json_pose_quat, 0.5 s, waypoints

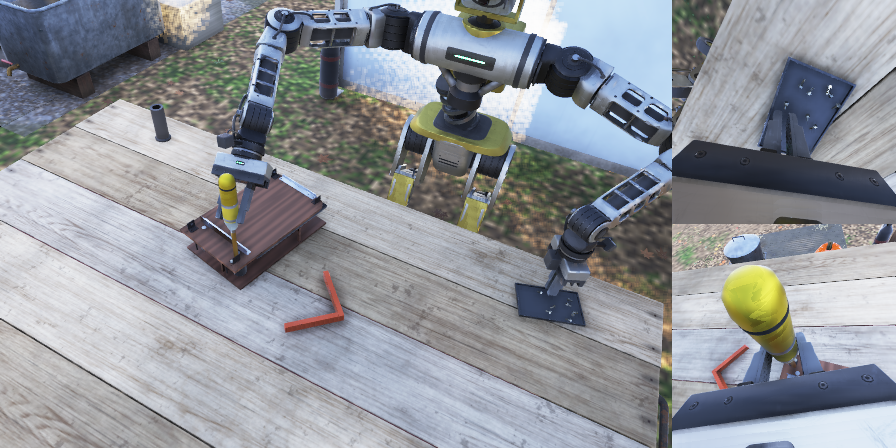R 687 -303 210, 76 15 -64, 19 -98 0, 33. L 376 360 32, 0 0 -100, 91 42 0, 8. Base. Camera 1273 182 921, -66 -28 -70, -44 90 6
{"right": {"position": [0.687, -0.303, 0.210], "rotation": [0.040, -0.900, -0.088, -0.424], "gripper": 0.033}, "left": {"position": [0.376, 0.360, 0.032], "rotation": [0.001, 0.540, 0.842, 0.001], "gripper": 0.008}, "base": [0.000, 0.000, 0.000]}

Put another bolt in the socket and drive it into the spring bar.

{"right": {"position": [0.687, -0.303, 0.211], "rotation": [0.040, -0.900, -0.088, -0.425], "gripper": 0.024}, "left": {"position": [0.375, 0.360, 0.013], "rotation": [0.001, 0.537, 0.844, 0.000], "gripper": 0.009}}
